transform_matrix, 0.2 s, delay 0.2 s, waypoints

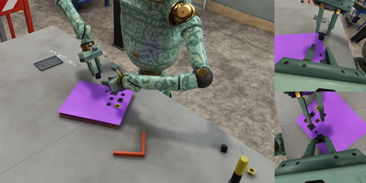R 425 -8 146, -1 42 -91, 100 2 0, 32. L 422 69 130, 1 -89 -45, -100 -3 4, 35. Base. Camera 1137 946 972, -57 -53 -63, -71 71 4
right matrix: -0.018 1.000 -0.009 0.425 0.908 0.020 0.418 -0.008 0.418 -0.001 -0.908 0.146; gripper: 0.032
left matrix: 0.052 -0.999 0.012 0.422 -0.451 -0.034 -0.892 0.069 0.891 0.041 -0.452 0.130; gripper: 0.035
base: 0.000 0.000 0.000

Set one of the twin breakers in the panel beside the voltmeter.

right matrix: -0.122 0.993 -0.008 0.426 0.935 0.117 0.335 0.009 0.334 0.033 -0.942 0.146; gripper: 0.000
left matrix: 0.186 -0.982 0.026 0.411 -0.510 -0.119 -0.852 0.109 0.840 0.145 -0.523 0.133
